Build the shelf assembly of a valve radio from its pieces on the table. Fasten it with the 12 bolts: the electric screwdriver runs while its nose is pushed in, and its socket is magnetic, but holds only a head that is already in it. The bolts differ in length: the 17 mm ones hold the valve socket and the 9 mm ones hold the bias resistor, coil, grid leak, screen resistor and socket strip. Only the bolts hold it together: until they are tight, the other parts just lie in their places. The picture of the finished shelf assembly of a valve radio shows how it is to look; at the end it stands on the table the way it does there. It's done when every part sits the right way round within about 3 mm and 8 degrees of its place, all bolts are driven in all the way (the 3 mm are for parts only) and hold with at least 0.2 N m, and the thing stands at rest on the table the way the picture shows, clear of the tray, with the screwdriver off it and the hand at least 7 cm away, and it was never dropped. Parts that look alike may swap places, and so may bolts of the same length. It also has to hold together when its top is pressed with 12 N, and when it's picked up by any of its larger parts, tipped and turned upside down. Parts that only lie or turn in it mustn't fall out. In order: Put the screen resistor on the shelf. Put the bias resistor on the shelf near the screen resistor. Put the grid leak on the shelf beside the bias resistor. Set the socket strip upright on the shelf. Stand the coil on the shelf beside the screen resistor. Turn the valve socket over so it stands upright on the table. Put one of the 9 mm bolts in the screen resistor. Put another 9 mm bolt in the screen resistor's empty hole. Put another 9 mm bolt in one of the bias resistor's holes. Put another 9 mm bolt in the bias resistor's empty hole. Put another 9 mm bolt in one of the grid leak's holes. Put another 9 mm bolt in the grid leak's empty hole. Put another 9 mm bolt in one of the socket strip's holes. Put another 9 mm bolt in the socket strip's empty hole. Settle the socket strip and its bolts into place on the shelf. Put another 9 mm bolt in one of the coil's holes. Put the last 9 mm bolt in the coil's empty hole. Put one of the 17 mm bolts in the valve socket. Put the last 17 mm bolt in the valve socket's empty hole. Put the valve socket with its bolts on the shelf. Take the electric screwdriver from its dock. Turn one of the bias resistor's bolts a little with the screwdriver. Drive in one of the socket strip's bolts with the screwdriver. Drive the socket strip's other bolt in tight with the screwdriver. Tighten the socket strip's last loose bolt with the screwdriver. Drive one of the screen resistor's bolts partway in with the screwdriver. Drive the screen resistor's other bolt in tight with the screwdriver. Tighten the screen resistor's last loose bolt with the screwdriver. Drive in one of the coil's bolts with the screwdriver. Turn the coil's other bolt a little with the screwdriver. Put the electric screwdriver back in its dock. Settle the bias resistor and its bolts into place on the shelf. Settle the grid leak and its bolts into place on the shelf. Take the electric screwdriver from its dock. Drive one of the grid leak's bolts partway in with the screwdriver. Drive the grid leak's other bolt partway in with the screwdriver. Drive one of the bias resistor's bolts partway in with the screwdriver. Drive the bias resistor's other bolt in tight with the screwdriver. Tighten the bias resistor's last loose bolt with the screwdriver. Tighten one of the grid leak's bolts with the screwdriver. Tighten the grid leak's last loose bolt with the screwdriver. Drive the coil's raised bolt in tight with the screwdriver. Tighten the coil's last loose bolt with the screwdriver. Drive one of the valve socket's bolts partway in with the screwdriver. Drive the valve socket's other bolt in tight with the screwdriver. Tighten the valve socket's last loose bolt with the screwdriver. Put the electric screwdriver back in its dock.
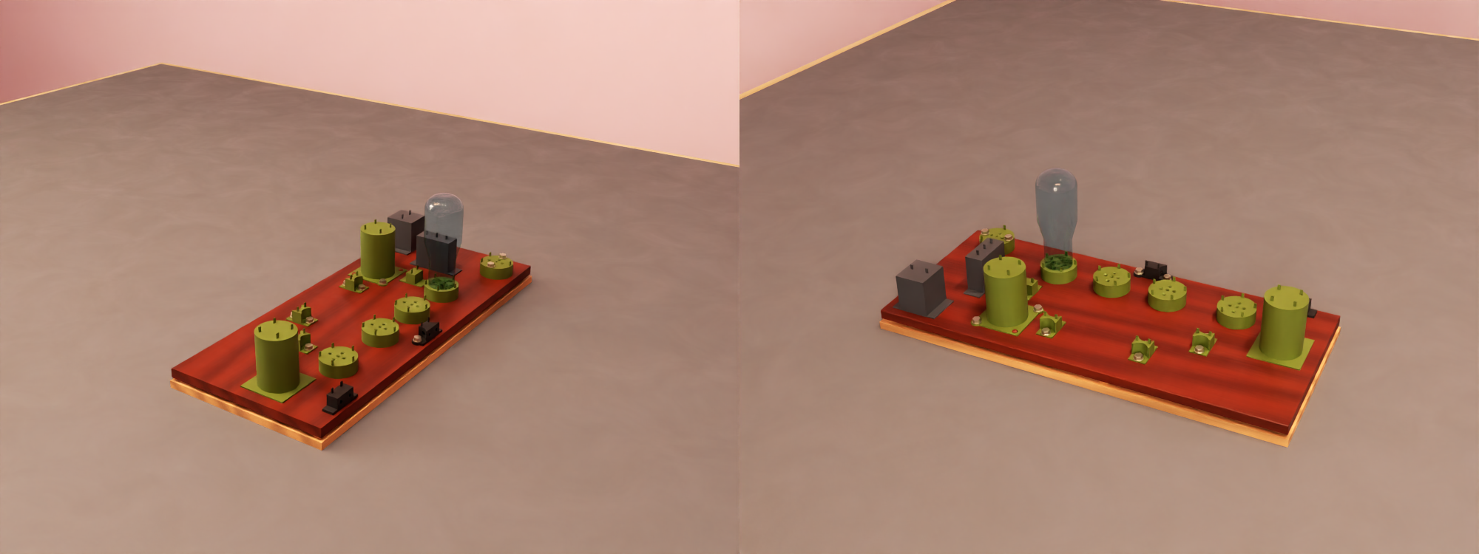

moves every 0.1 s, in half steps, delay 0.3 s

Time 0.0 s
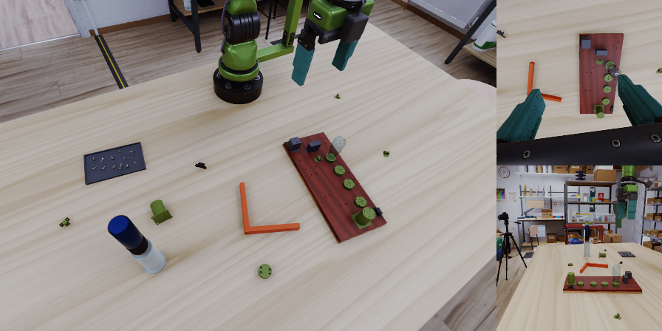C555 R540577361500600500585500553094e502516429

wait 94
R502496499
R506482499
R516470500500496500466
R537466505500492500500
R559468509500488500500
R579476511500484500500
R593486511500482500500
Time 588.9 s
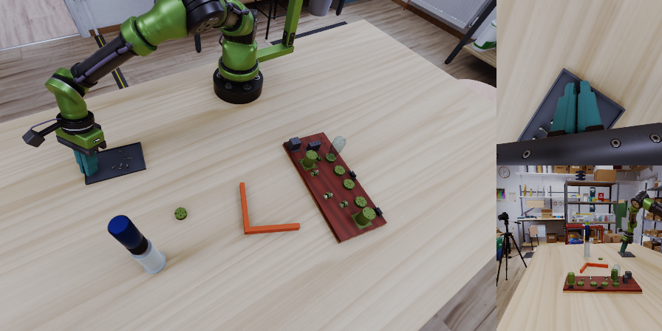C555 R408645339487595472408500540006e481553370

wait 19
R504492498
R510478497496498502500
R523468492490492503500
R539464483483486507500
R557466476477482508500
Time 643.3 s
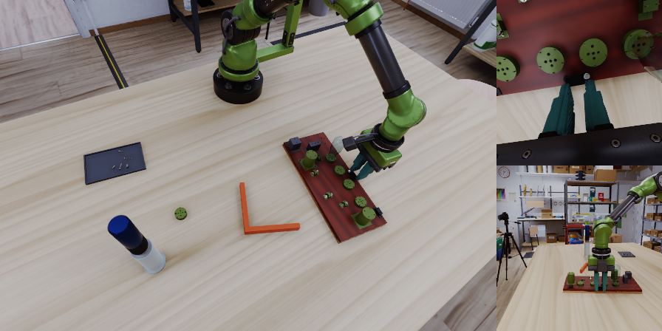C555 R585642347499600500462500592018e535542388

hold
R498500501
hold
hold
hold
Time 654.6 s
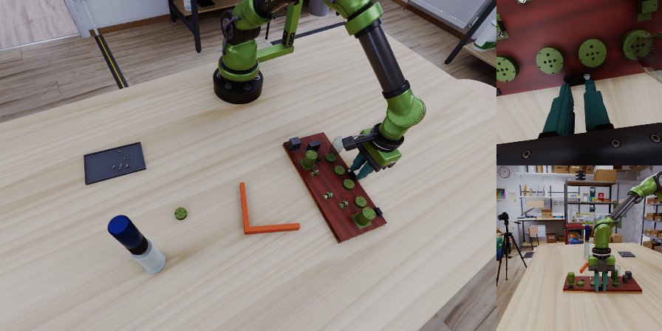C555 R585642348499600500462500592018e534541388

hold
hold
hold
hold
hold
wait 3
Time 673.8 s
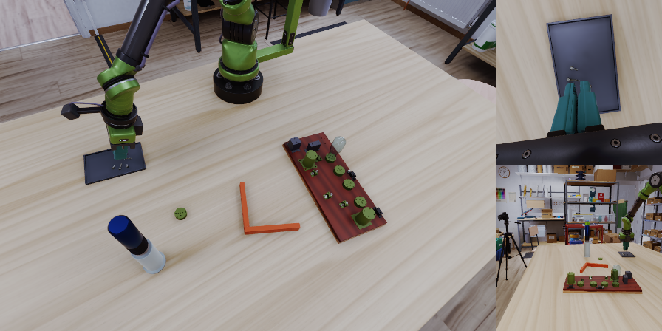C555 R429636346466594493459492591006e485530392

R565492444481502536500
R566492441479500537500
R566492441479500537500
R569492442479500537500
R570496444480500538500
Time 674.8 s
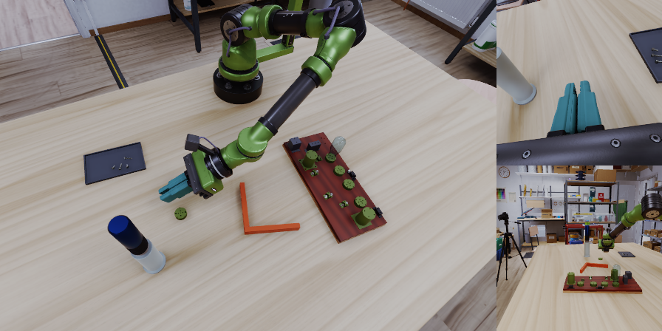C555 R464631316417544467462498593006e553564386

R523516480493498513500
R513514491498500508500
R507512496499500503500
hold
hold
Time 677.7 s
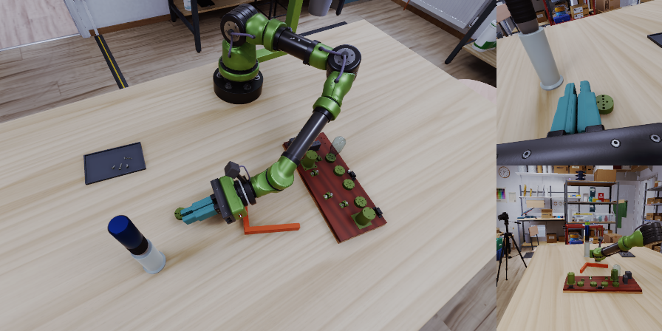C555 R474637307410524463462500592006e562589389

R493506517
R492506518
R493506515
R495506512
R499508507
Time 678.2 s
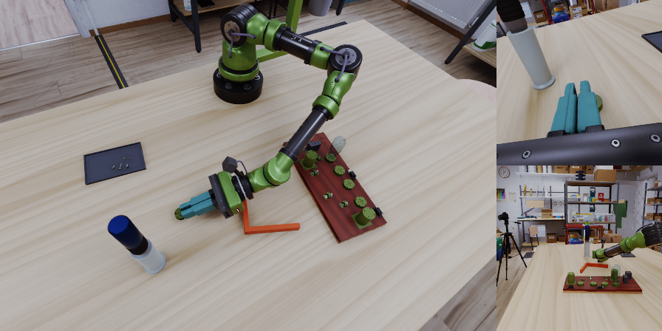C555 R472638311410524463462500592006e563590390

R499508503
R500506500
R500506500
hold
R500506500500500500500
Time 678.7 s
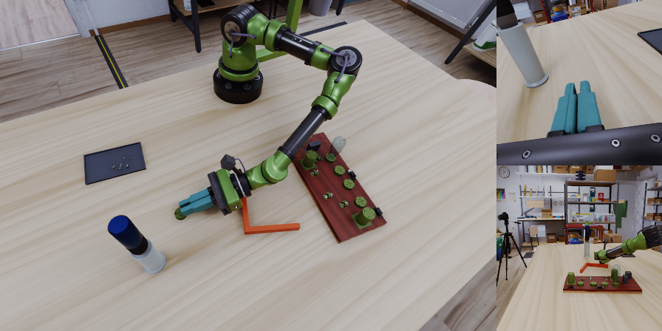C555 R471640314410524463462500592006e564592392

hold
hold
hold
Re492472489
R500500500500500500514
R500498500500500500504
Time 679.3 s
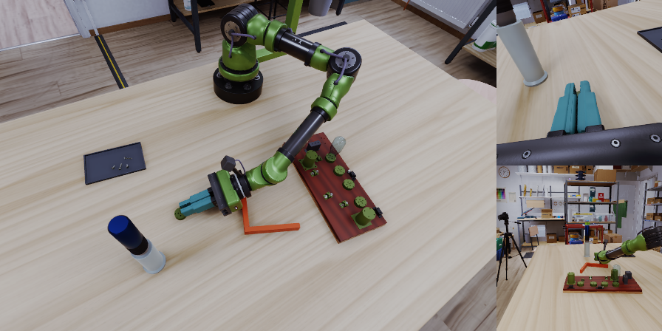C555 R471641314410524463462500593006e564593391

hold
hold
R500498500500500500510
R500492500
R499488498
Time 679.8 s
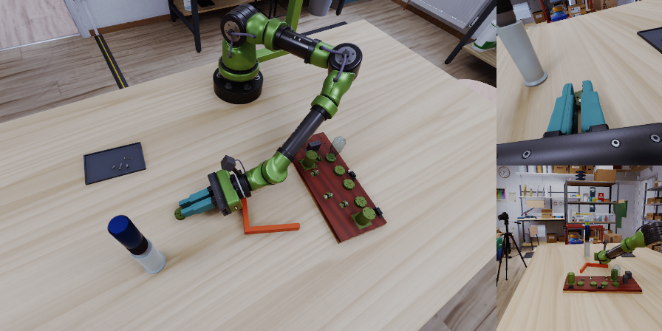C555 R471640314410523463462499593014e563589390

hold
R500498500
hold
hold
hold
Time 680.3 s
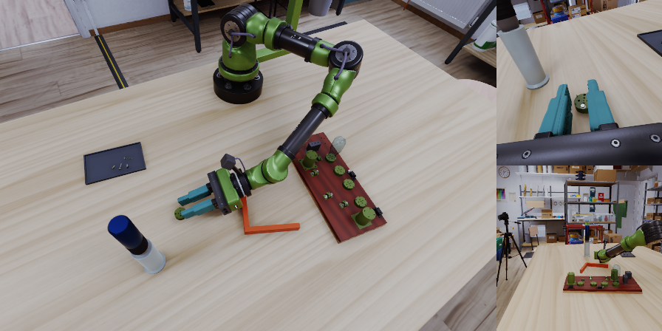C555 R471639314410523463462500593024e563588390

hold
hold
hold
hold
Re495488496
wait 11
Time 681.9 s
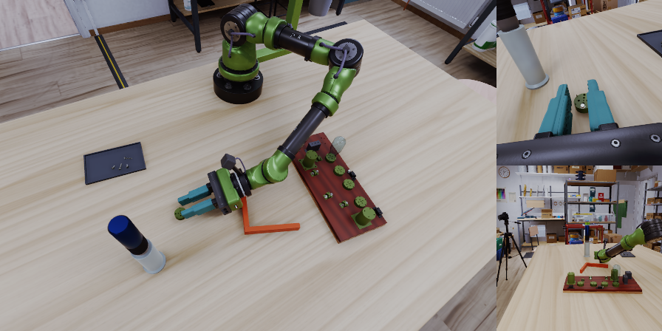C555 R471639314410523463462499593024e562586390

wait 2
R500498500499502498500
R498492501503506494500
R497488504506514485500
R497490506509522475500
R497494506510530465500
R498498508508538457500
R499502507506542453500
R501506506504542450500
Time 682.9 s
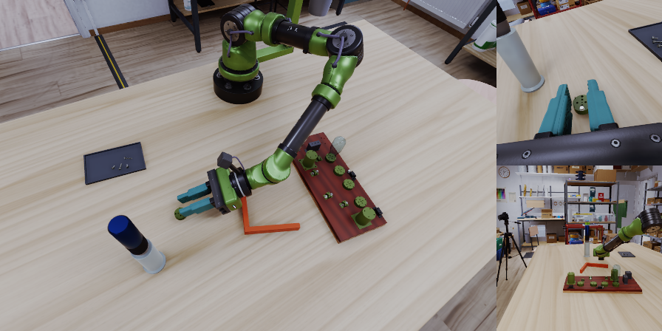C555 R471637315410535473471500596024e557575386

R503508505499542448500
R503508505495542448500
R504506503491544450500
R505506502488544452500
R508506498483542452500
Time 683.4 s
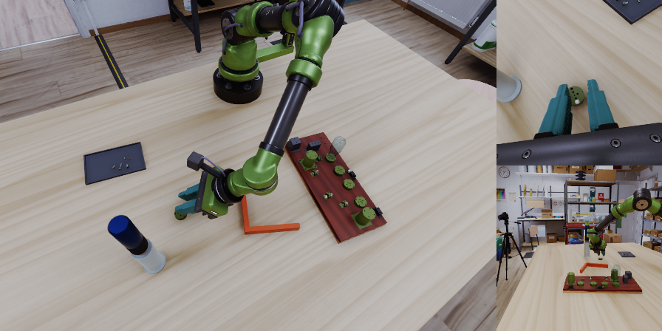C555 R471638316430572507509500600024e533556375

R507504496477542453500
R506502494474542457500
R505502493473542458500
R504502491469544460500e452470517
R504502491466544464500
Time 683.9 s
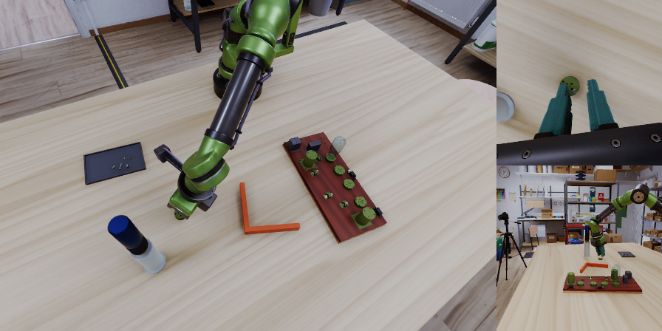C555 R473639316475596514548500588024e513548373

R503500489464540467500
R500498488465536474500
R500500491471530480500
R499504494476524486500
R499504494483518489500
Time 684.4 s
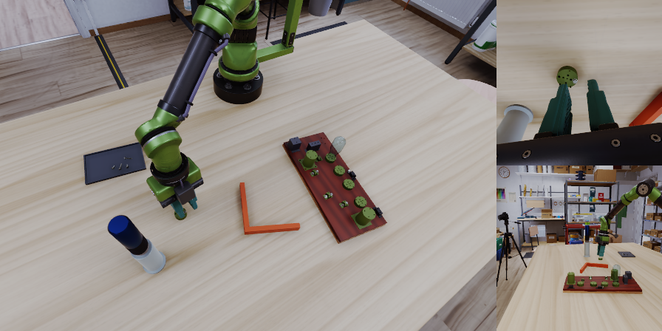C555 R474640314511599486579500562024e500540378

R500506496489512492500
R500508500494506497500
hold
hold
hold
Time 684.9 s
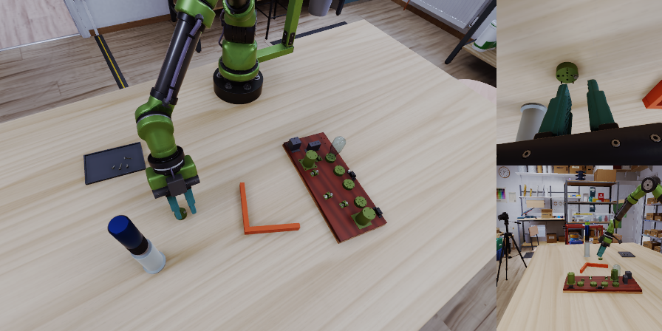C555 R474641312518592464590500544024e493536382

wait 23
R499500498500500500486
hold
hold
hold
hold
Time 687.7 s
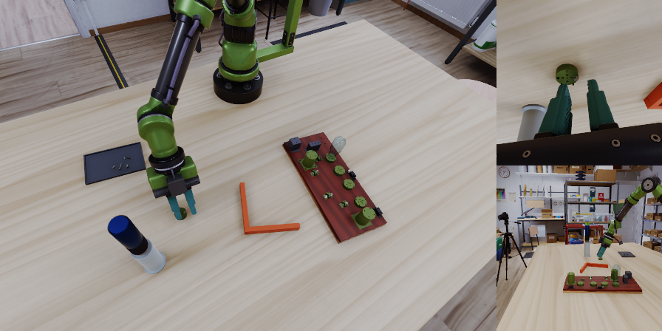C555 R474641312518591463590500543024e492536383

hold
hold
R499502498
R499504498499500498500
R499506498
R500506500
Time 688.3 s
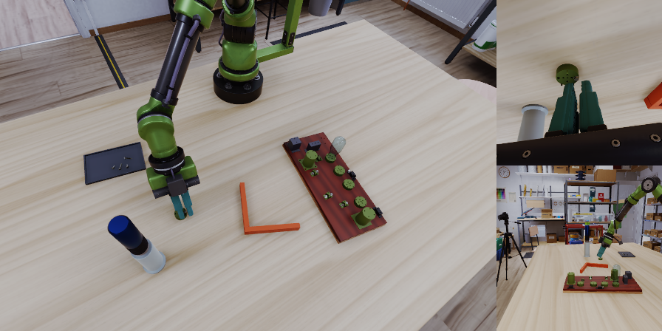C555 R474641312518591463590500543009e492536382

R500506500
R500504500500500500497
R500502500
hold
hold
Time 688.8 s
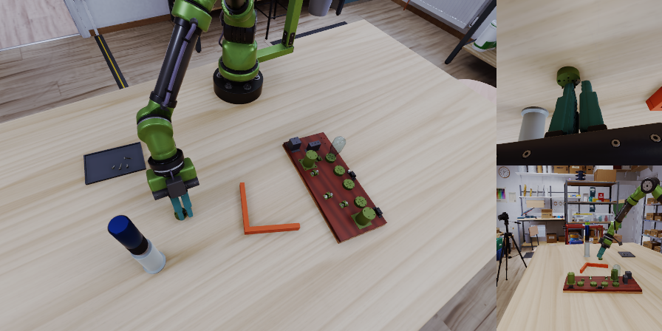C555 R474643312519591463590499543009e491537382

hold
hold
hold
hold
hold
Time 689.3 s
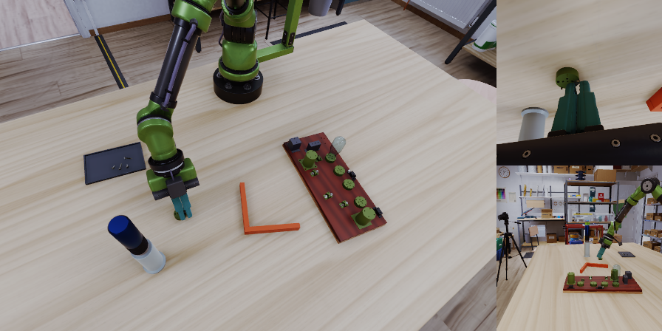C555 R474643312519591462590499543005e491537382

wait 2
Re462494514
hold
R500496500
R502490499
R500484500
R500482500
R498488501
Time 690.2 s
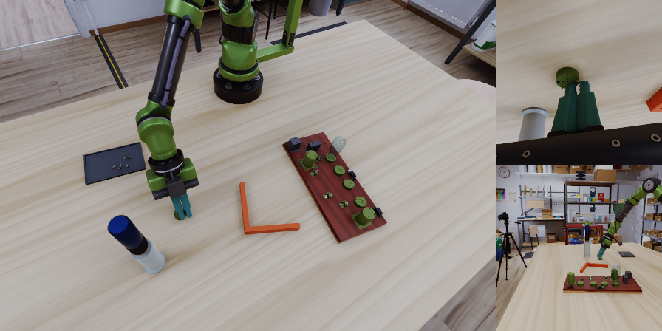C555 R474643312518591463590500543005e487536383

hold
hold
hold
hold
hold
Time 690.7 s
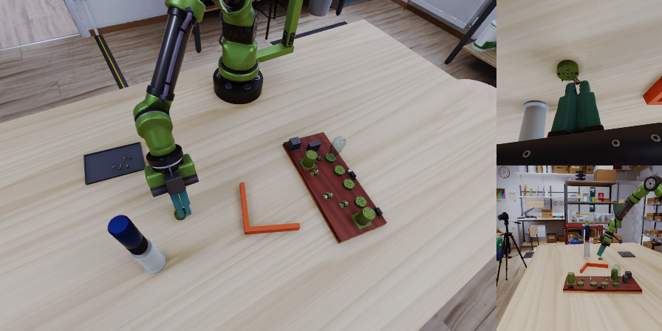C555 R474639312519591463590500543005e487534385

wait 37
R504494498
R510484497500502500500
R523476496501504502500
R542472498501506502500
R559468495501510502500
R573470492501512502500
R581474494501514502500
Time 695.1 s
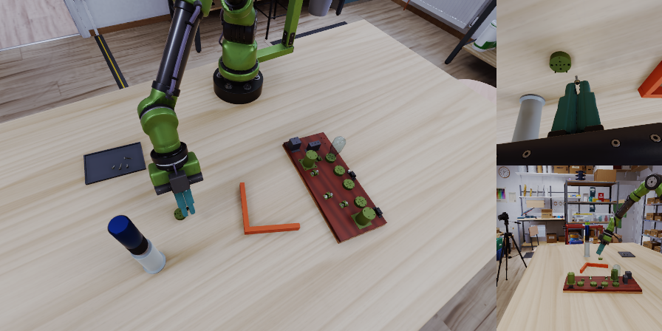C555 R477636311517591463591500542005e490533386

R586480499501516502500
R588484502501516502500
R587484505500514500500
R586486508500514500500
R587490509503516501500
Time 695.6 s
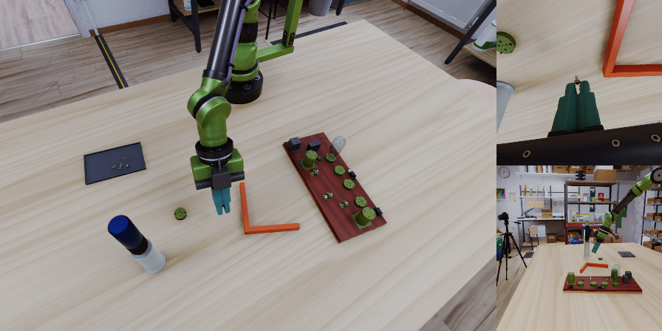C555 R498629310511592461596501530005e504528392

R588494511503516501500
R588498516501514502500
R587502521501514502500
R586502524503516501500
R585502526503516501500
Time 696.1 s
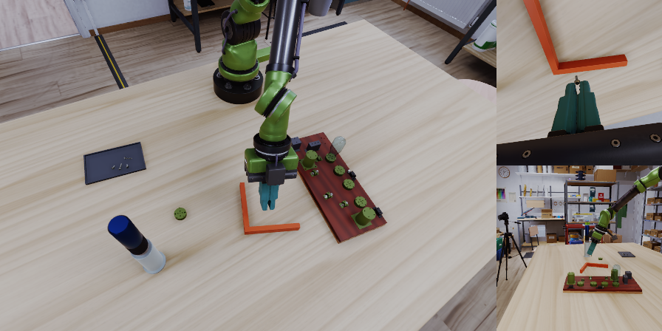C555 R522626312504592461599502516005e520528398

R584502529501516502500
R582504533500516500500
R582506537502514499500
R580508538503514501500
R578510542503516501500
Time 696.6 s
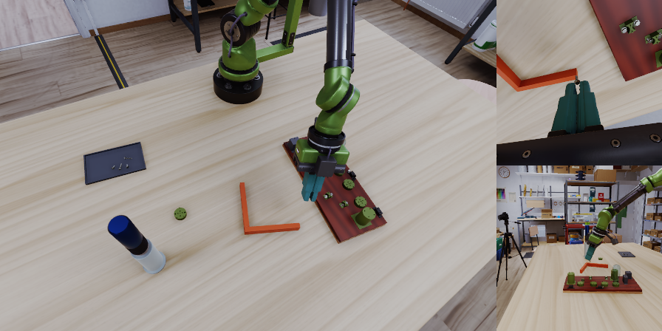C555 R545626319497593462600504502005e537531406

R576514543503514501500
R574520544503514501500
R568522541501514502500
R559522536500512500500e540534531
R547522531502508499500
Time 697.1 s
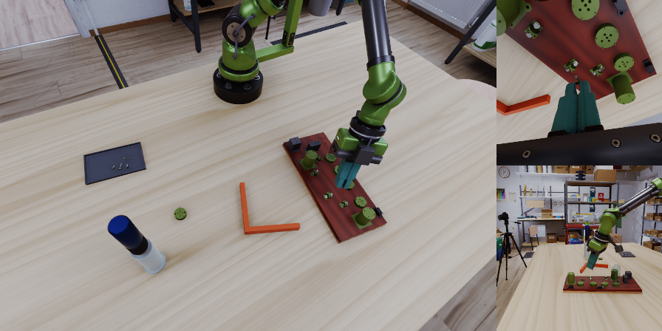C555 R566629330492593465599504488005e550538415

R531520524502506499500
R521518518500504500500
R512516509500502500500
R505512504
R500506500
